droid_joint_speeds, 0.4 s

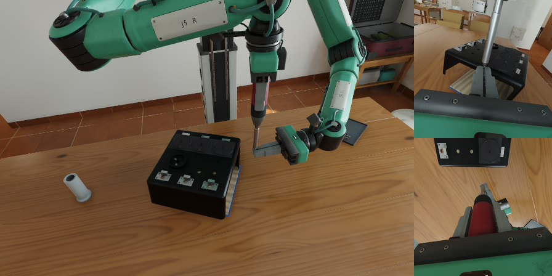R joints 73 22 -76 102 76 -100 2, 542 -26 330, 0 1 -100, -97 26 0, 36. L joints 27 25 -51 78 -52 52 -99, 542 -17 155, -1 -100 -9, -100 1 1, 2. Torso joints 784. Camera 963 -194 624, -74 7 -67, 16 98 -8

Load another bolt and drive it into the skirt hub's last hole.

[-0.03, 0.01, -0.02, 0.00, -0.03, 0.02, -0.01, 1.00, 0.00, 0.00, 0.00, 0.00, 0.00, 0.00, 0.00, 1.00, 0.000]
